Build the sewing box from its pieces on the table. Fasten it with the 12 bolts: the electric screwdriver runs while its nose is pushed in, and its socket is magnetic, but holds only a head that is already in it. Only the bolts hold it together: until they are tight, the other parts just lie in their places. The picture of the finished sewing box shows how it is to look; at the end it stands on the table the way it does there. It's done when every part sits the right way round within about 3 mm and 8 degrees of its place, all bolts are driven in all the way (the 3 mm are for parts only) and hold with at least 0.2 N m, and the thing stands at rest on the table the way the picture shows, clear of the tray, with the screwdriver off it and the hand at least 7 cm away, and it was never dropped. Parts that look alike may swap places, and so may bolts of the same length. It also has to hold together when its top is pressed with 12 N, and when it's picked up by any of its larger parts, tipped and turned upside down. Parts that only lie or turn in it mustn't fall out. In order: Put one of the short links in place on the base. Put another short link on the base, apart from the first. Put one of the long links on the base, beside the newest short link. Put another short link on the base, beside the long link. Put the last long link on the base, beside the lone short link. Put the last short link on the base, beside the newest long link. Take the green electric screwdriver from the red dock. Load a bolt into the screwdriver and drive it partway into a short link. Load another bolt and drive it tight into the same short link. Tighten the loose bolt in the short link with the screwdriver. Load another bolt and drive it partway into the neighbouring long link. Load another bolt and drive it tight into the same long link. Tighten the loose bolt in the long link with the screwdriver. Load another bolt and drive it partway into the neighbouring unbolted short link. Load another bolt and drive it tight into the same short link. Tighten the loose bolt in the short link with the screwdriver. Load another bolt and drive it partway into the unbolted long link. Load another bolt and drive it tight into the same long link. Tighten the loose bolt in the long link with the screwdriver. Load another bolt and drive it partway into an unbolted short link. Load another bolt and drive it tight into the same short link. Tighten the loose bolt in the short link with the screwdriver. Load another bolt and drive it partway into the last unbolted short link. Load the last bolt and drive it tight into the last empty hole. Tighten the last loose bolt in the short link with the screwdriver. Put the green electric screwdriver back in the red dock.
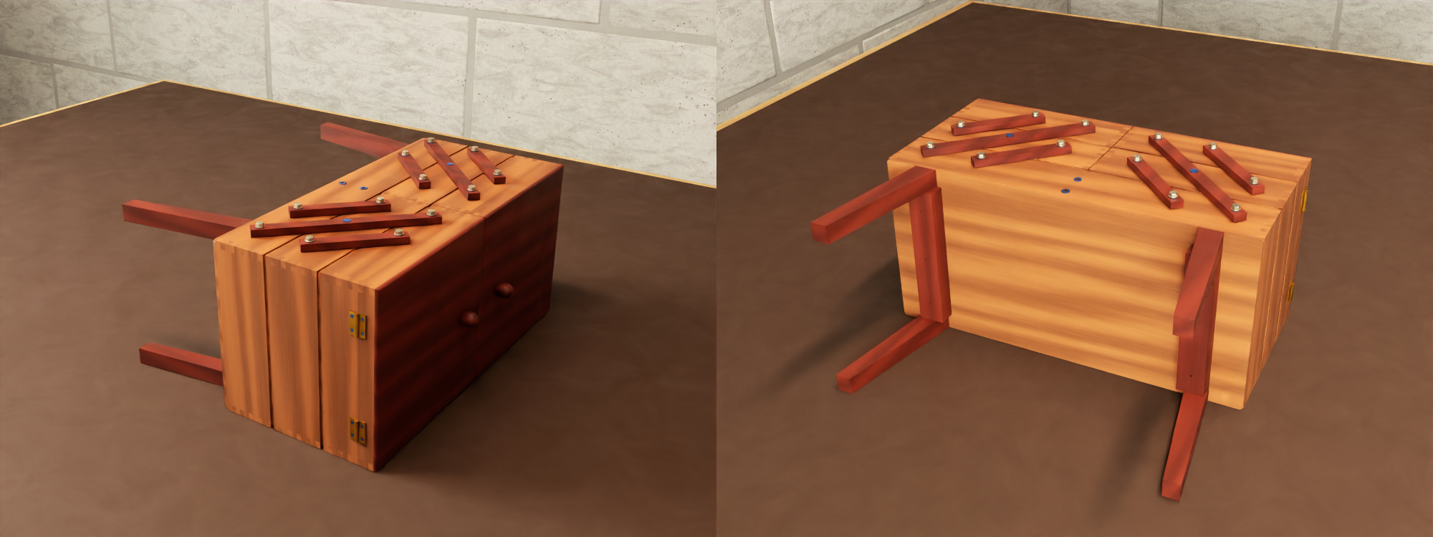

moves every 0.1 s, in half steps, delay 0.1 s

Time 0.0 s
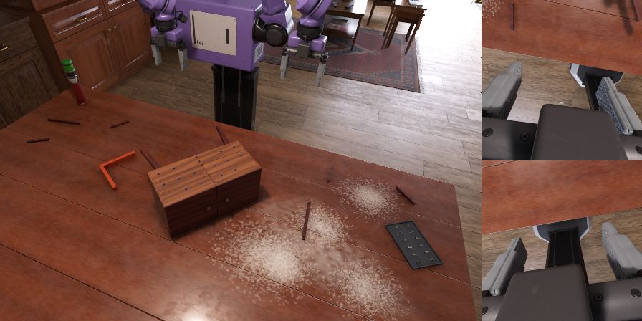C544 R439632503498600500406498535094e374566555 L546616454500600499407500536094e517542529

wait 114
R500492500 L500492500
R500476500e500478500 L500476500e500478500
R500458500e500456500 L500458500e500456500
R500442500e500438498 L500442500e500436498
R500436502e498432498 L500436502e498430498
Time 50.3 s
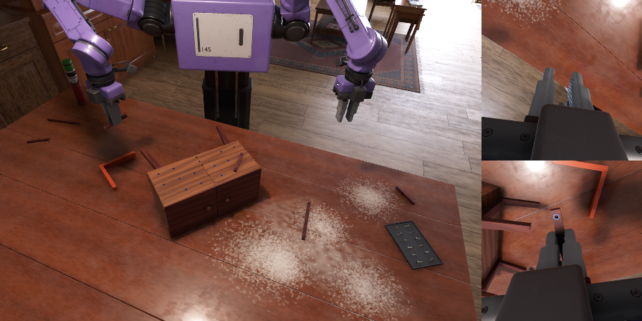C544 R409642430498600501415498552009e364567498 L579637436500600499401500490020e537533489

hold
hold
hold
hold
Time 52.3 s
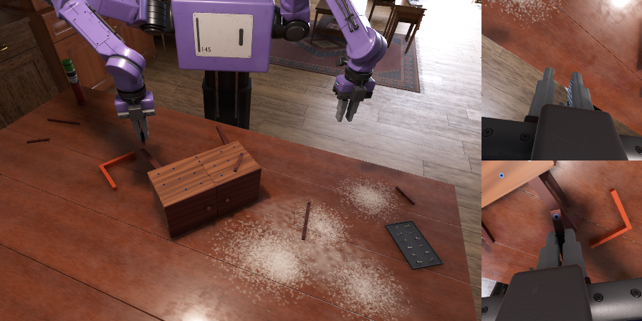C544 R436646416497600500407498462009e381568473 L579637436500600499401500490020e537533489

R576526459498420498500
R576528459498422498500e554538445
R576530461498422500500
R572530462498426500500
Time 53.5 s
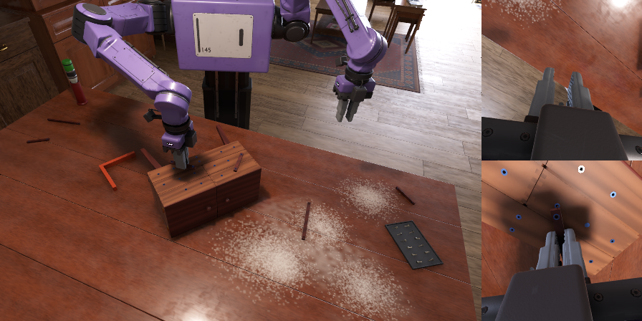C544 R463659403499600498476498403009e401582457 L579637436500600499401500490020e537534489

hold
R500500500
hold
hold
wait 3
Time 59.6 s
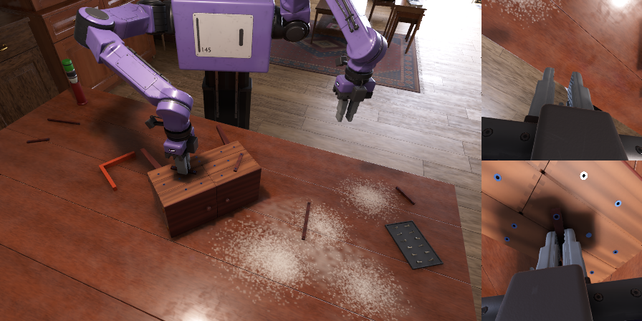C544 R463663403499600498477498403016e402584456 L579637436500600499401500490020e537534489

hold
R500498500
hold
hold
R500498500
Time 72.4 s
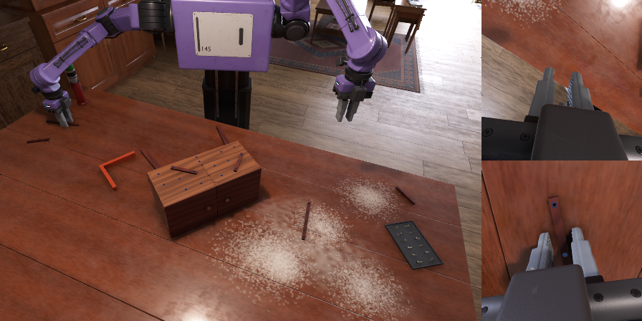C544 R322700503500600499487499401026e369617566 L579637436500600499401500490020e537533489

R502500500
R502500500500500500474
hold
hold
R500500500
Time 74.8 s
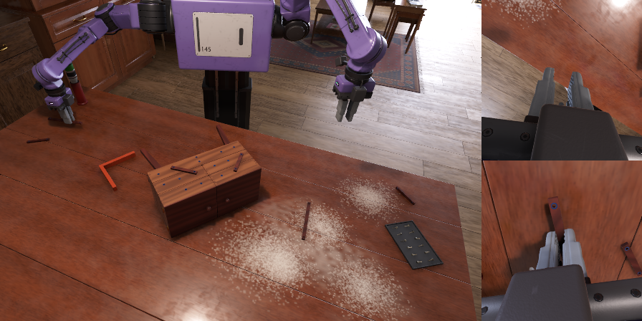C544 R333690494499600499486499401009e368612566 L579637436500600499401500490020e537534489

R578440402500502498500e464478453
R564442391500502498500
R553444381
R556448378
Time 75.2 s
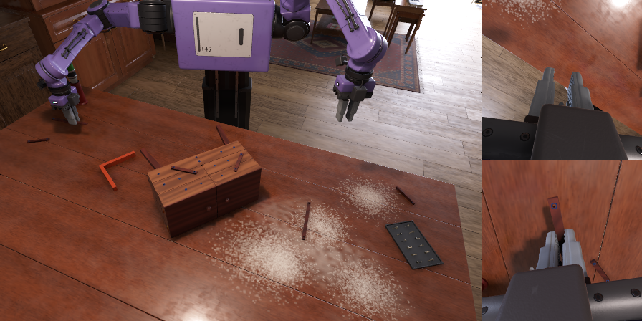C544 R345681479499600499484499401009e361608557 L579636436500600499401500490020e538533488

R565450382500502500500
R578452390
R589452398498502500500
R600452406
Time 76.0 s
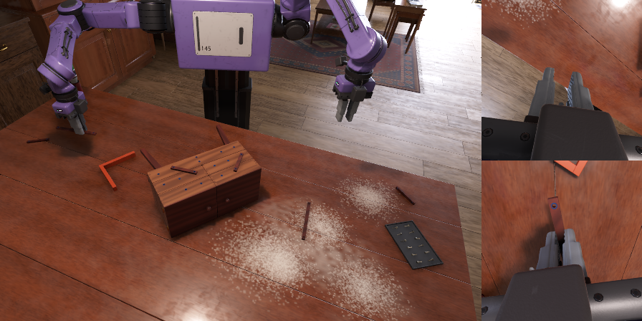C544 R373666447499600499482498402009e352600526 L579637436500600499401500490020e538533488

R632456454
R633458458500502500500e509476402
R632458456
R631458458500502498500
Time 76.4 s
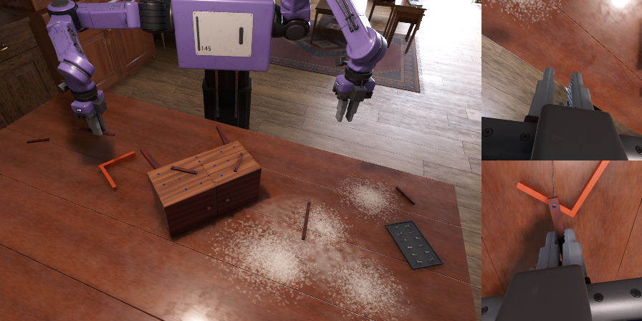C544 R391660440499600499482498402009e352596514 L579637436500600499401500490020e538533489

R628456453
R623458444500502498500
R618460431e557460382
R613464420498502500500
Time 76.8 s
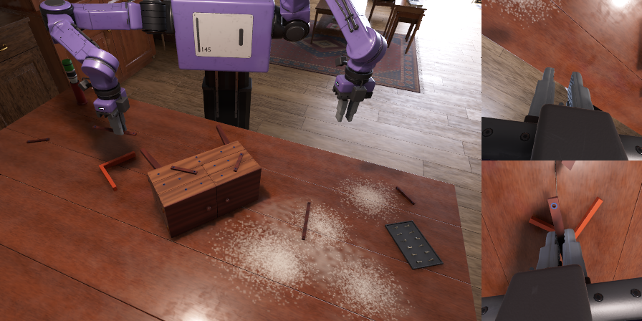C544 R414652432499600499480499402009e360589492 L579637436500600499401500490020e537534489

R612468414498504500500
R615470412e586470391
R615474411
R617480411498502498500
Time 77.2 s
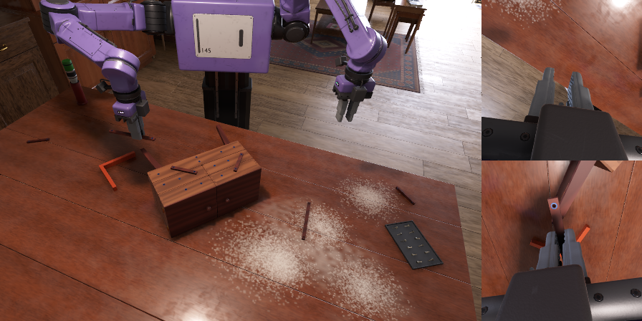C544 R432647419499600499479499402009e374583474 L579636436500600499401500490020e537533489

R615488409e611492410
R615498409498502500500
R611512412498502500500
R599532420e614526439
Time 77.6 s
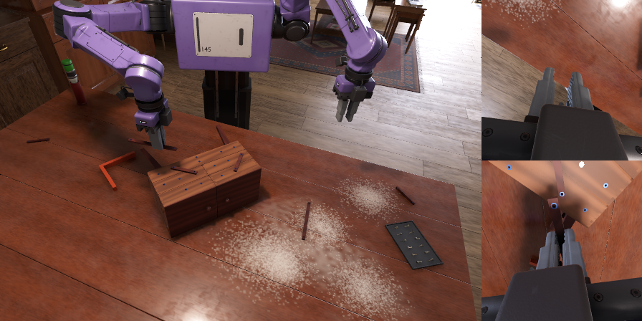C544 R451645405499600500478499402009e393582460 L579637436500600499401500490020e537533489

R583546433
R559558451
R538560468
R518554481
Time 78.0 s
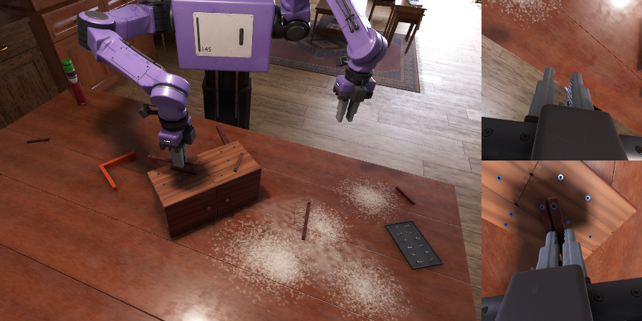C544 R465652395499600499477499403009e407587454 L579637435500600499401500490020e537533489

R506540491498502500500
R499524496
hold
hold
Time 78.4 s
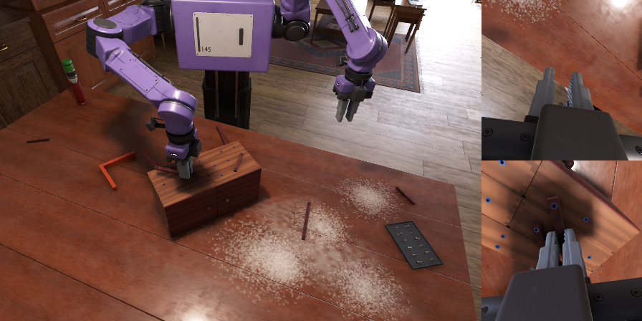C544 R466658394499600499477498403009e408590453 L579637436500600499401500490020e537533489

hold
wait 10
R500502500
R500506500
R500512500
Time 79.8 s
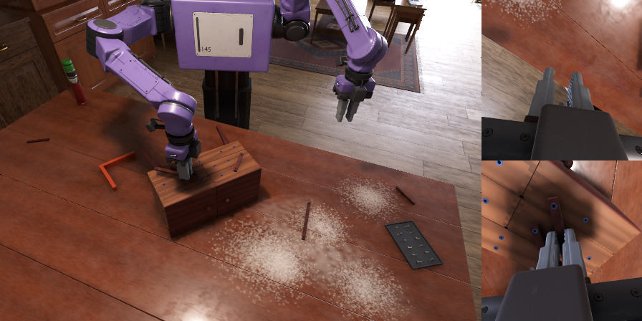C544 R466659393499600498476498403009e408590453 L579637436500600499401500490020e537533489

R500516500
R500518500e498516500
R500516500
R500514500
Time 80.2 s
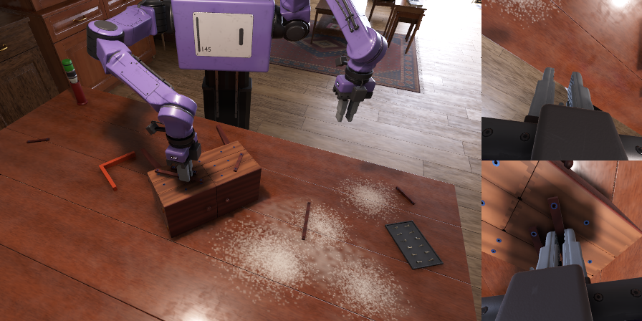C544 R466661393499600499477498403009e408592453 L579637436500600499401500490020e537533489

R500510500
R502508502
hold
hold
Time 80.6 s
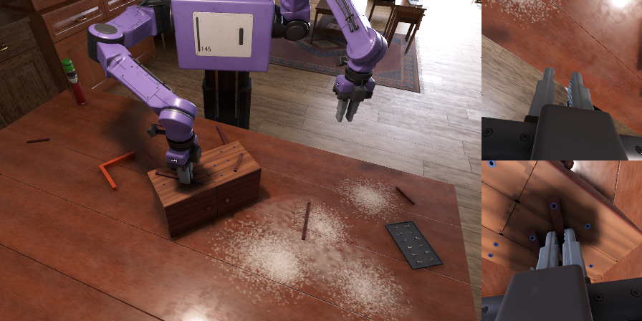C544 R466663393499600498476498403009e408593453 L579637436500600499401500490020e537533489

R500502500
hold
hold
R498502500500500500500
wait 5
R500502500
hold
hold
hold
hold
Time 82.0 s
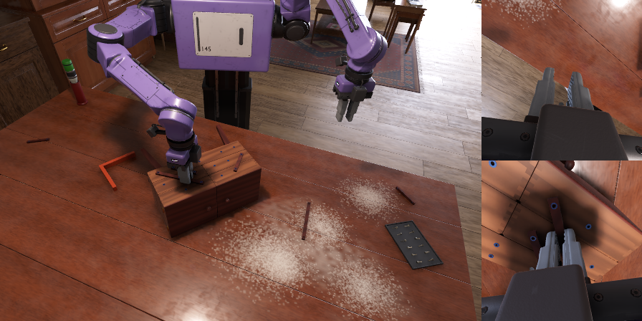C544 R466663394499600498477498403009e408593453 L579637436500600499401500490020e537533489

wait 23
R500502500500500500515
R500502500500500500511
hold
hold
hold
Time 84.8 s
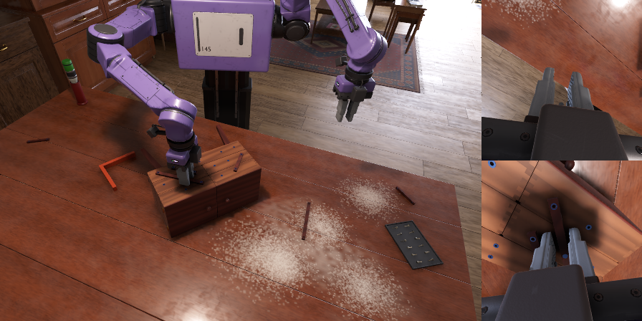C544 R466663394499600498477498403020e408593453 L579637436500600499401500490020e537533489

hold
R500496500
R498482502
R493462503500498500500
R471448515500496500500
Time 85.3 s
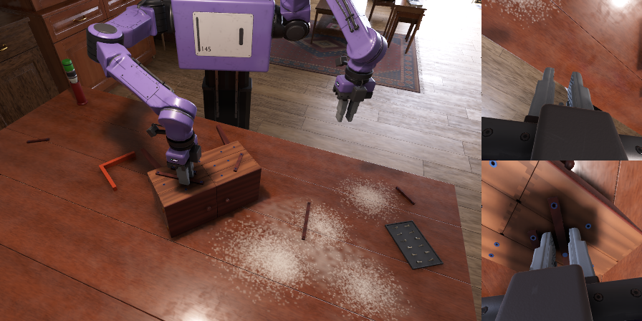C544 R466662394499600498477498403020e408592453 L579637436500600499401500490020e537533489

R444444531500494500500
R412454548500492500500e404474540
R392470560500490500500
R379486566502490500500
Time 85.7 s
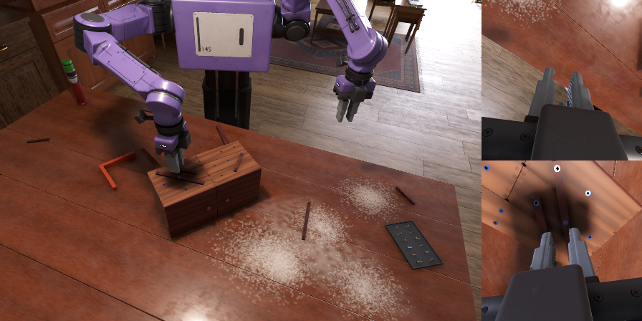C544 R457654398500600498480498402020e400587456 L579637436500600499401500490020e538533489

R372494569502488500500e381500575
R370502571502488500500
R368508570502488500540
R368516570502488500540e402520597
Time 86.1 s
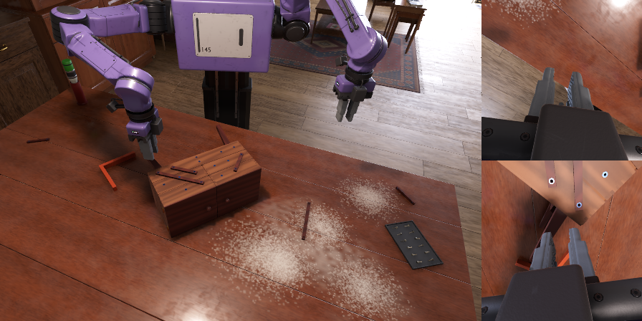C544 R435653410500600497487497401027e376587470 L579637436500600499401500490020e537533489

R368518570502488500539
R370520571502488502500
R372522571502488502500
R372524571502488502500
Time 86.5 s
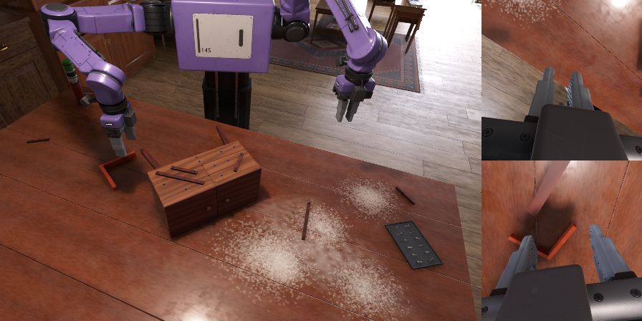C544 R414656420500600498493498400066e362590487 L579637436500600499401500490020e537534489

R372526569502488500500
R370526569502488500500
R372528569502488500500
R372528571502488500500
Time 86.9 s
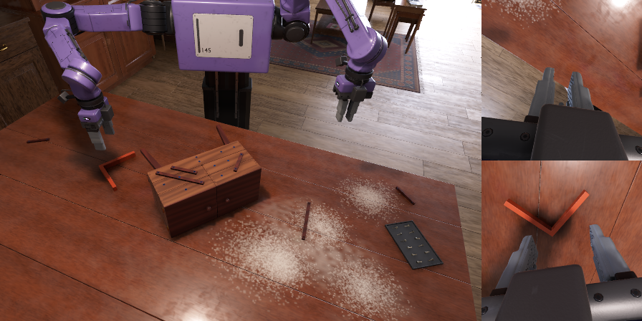C544 R393659431500600498500498400066e354595505 L579637436500600499401500490020e537534489

R374530571502490502500
R372530571502490502500e492522606
R372532571500490502500
R372532569500488500500
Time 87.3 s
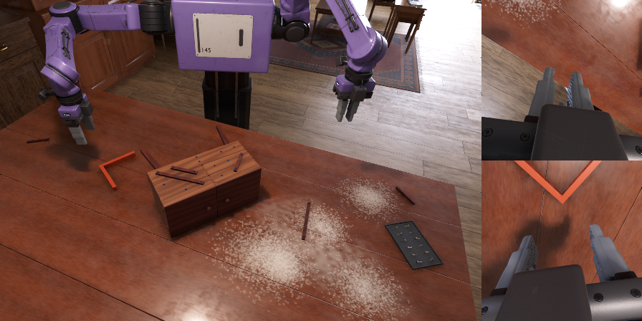C544 R376663440500600498505498400066e352599518 L579636436500600499401500490020e537534489

R373534567500488500500e506516582
R373534567502488500500
R375534567502490502500
R375536567500490502500
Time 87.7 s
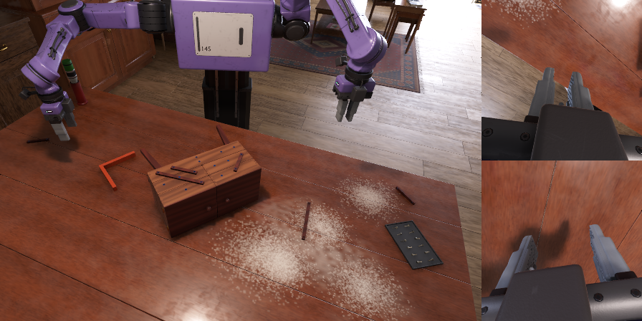C544 R353670452501600499512499401066e353602534 L579637436500600499401500490020e538533489

R376538568500490502500
R376540568500488500500
R379540566500488502500
R379542564500488502500
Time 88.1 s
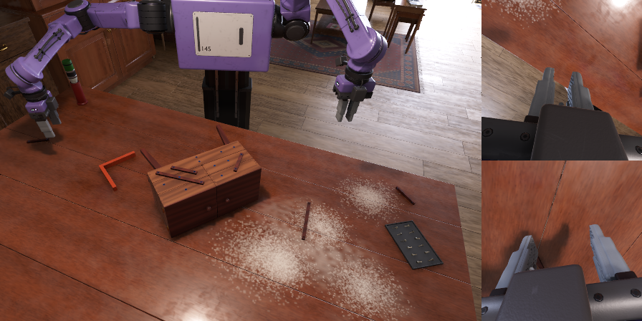C544 R333676462501600499519498402066e354604541 L579637436500600499401500490020e538533489

R379546564500490502500
R384548561500490502500
R393546556500490502500
R409542547500492502500
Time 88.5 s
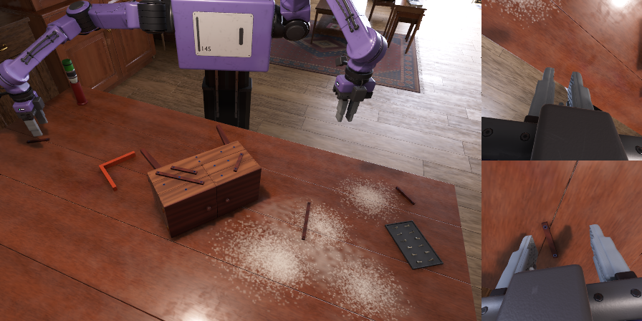C544 R314683472501600499524498403066e354605541 L579637436500600499401500490020e538533489

R426538540500494502500
R448534528500496502500
R467530516
R483520507
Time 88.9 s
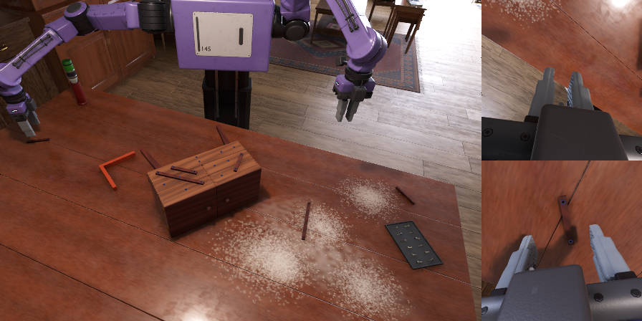C544 R305689477501600499527498404066e354606538 L579637436500600499401500490020e538533489

hold
hold
hold
hold
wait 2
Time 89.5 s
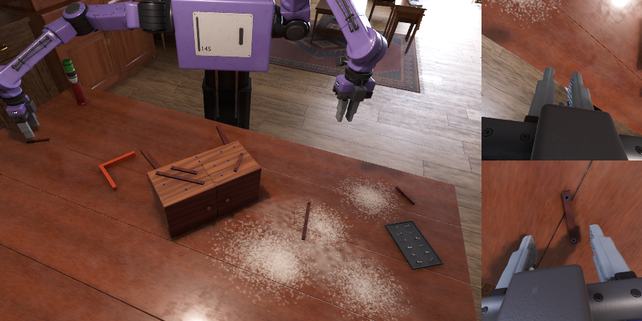C544 R303691477500600498527498404066e353606536 L579637436500600499401500490020e538533489

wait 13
R500500502500500500460
R502504498
R507510493
R511520486
R513532482
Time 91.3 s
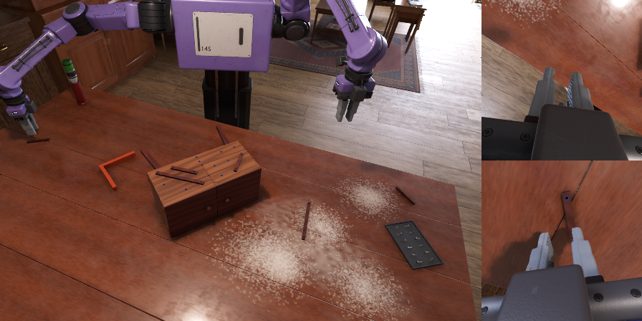C544 R304691477500600498527498404026e353605536 L579637436500600499401500490020e537533489

R511540484
R508540489
R503534494
R502524498
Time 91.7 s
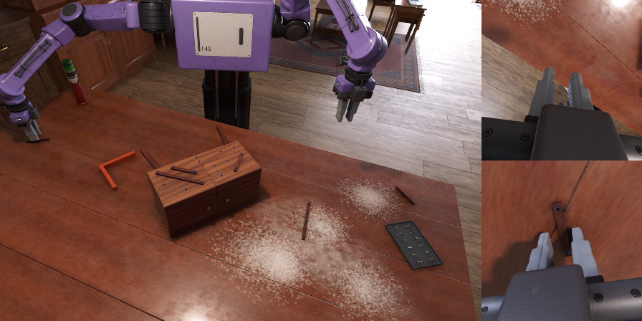C544 R305697474500600499527499404026e353605532 L579637436500600499401500490020e537533489

R500516500
hold
R500504502
hold
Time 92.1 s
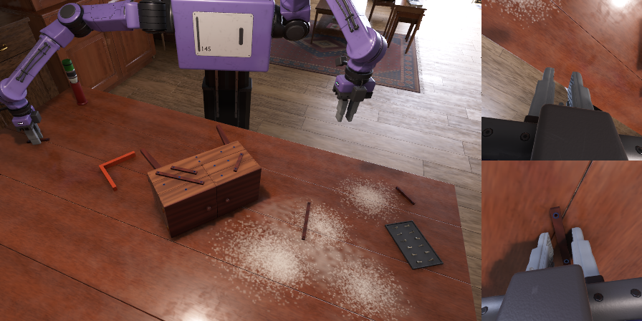C544 R305700474500600499527498404026e352604530 L579637436500600499401500490020e537533489

R502500502500500500474
hold
hold
R500500500
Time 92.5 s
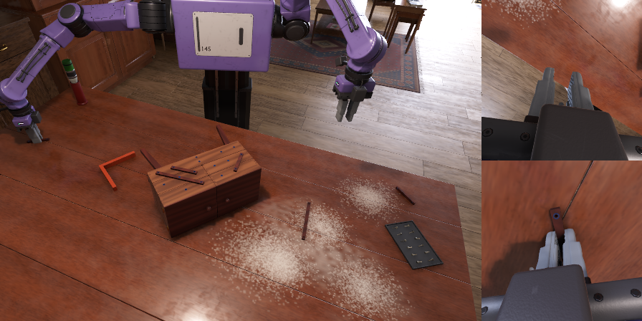C544 R305700474500600498527498404009e352605530 L579637436500600499401500490020e537533489

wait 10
R500498500
R502484498
R507464495
R525444486500502500500
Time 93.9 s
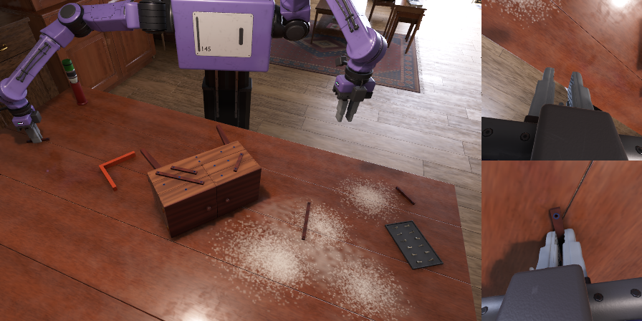C544 R305699474500600498527498404009e352605530 L579637436500600499401500490020e537533489

R545430473500504500500
R570424459500506500500
R588422448500508500500
R602428441502510498500
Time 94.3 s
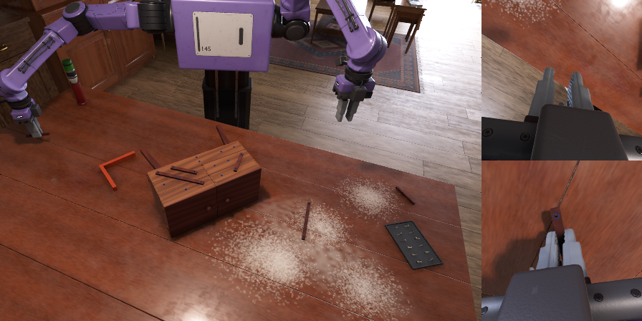C544 R315687469500600498525498403009e354605538 L579637436500600499401500490020e537533489

R609434436502510498500
R613440433502512498500
R618444431500512498500
R620448430500512498500
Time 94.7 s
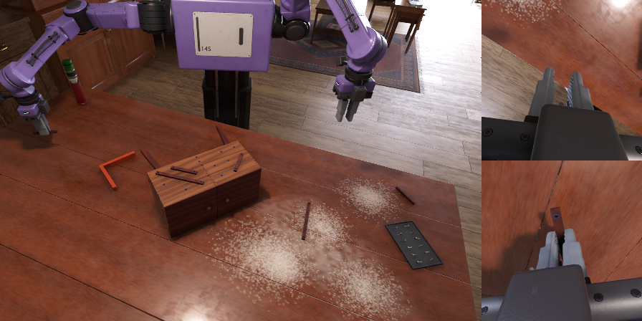C544 R330678460499600499520499402009e354604538 L579637436500600499401500490020e537533489

R622452430500510498500
R622454430500510498500
R620458430500510500500
R620460432500512498500
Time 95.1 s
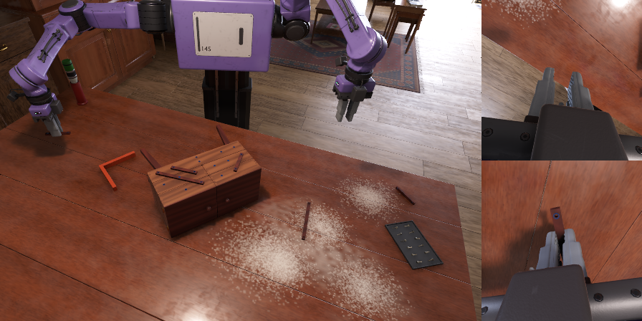C544 R351669448500600499513499401009e352601531 L579637436500600499401500490020e537533489

R620460432500512500500
R622460432500512498500
R622462430500512500500
R624464430500512498500
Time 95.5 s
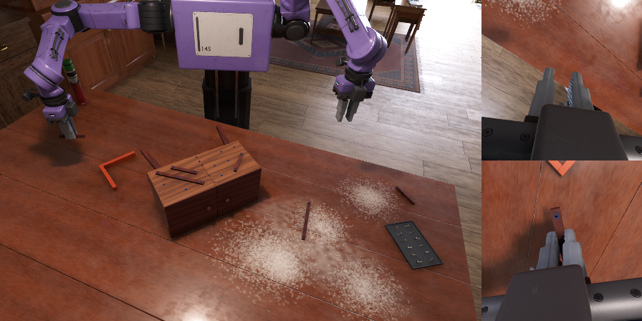C544 R370663437500600499506499400009e352598518 L579637436500600499401500490020e537533489

R622466430500512500500
R622468430498512500500
R622468430498512500500e528474397
R622472430498512498500
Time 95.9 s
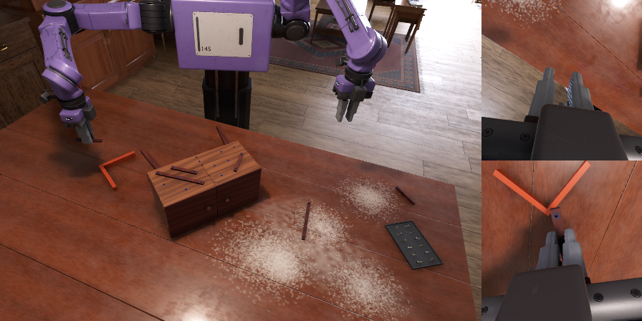C544 R390658426499600499499499400009e355593502 L579637436500600499401500490020e537533489

R624474428500510498500
R625476426500510500500
R625476426500512500500
R625480426498512500500e573478397
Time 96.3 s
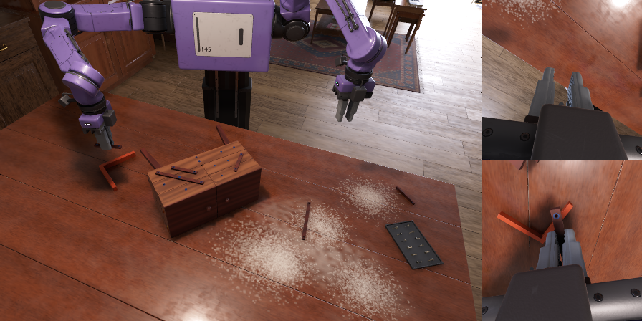C544 R410654415499600499493499400009e364588484 L579637436500600499401500490020e537533489

R624482428498512500500
R624486428498512500500
R622488428498512500500
R622494428498512498500e602494418
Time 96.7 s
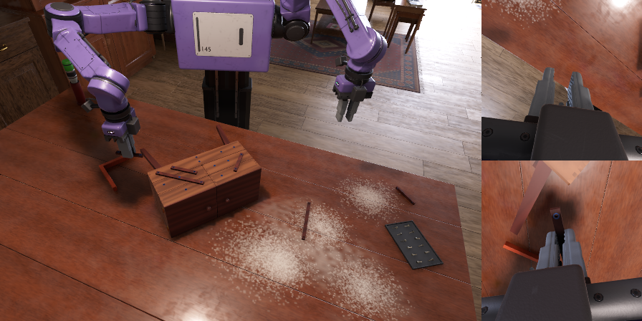C544 R429652404499600499486499401009e378585469 L579637436500600499401500490020e537533489

R622498428498512498500
R616506431498512498500
R609514434498510500500e612518442
R591526445498508500500
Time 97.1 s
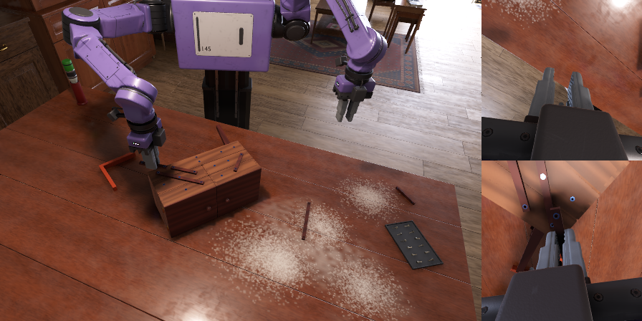C544 R446652394499600499481499402009e392585460 L579637436500600499401500490020e537533489

R573534456498506500500
R548536472
R525534482
R510524492498502500500
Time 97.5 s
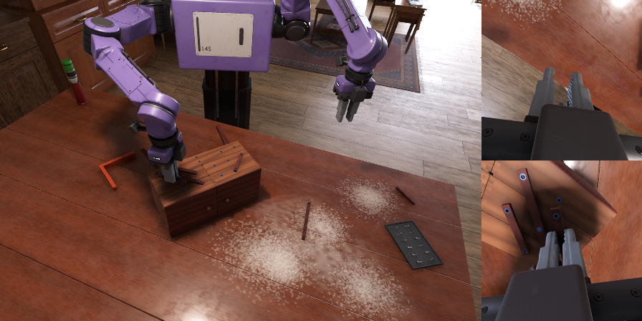C544 R459657387499600499477499403009e408590453 L579637436500600499401500490020e537533489

hold
hold
hold
hold
hold
